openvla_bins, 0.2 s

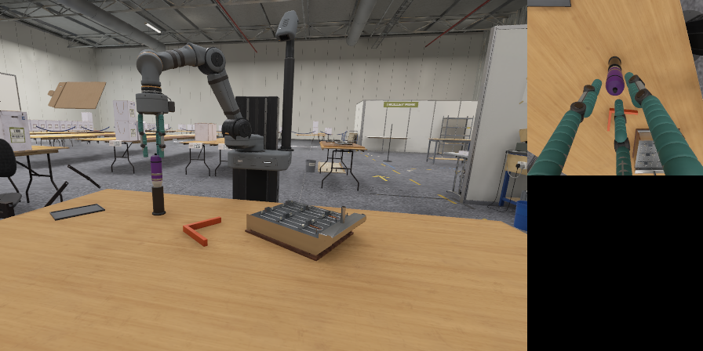R -385 -81 891, -2 98 20, -1 -20 98, 48. Base. Camera 1086, 2 -98 -19

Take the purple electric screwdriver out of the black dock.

128 141 131 128 128 130 96 128 128 128
